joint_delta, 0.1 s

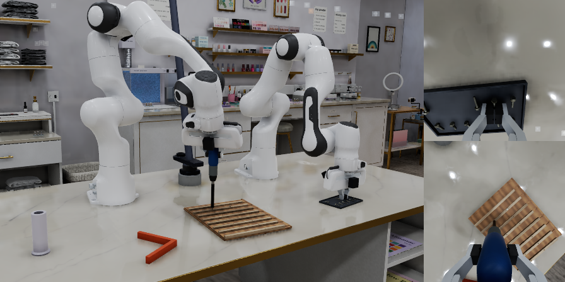R joints 20 -13 9 152 29 50 -123, 382 -132 214, -24 27 -93, 76 65 -1, 35. L joints 2 25 -4 144 10 11 -11, 506 393 15, 0 0 -100, 0 100 0, 2. Camera 1574 -923 509, -82 54 -17, 55 84 1

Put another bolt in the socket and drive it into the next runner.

R501504500503503490496466 L500502500499500499500498
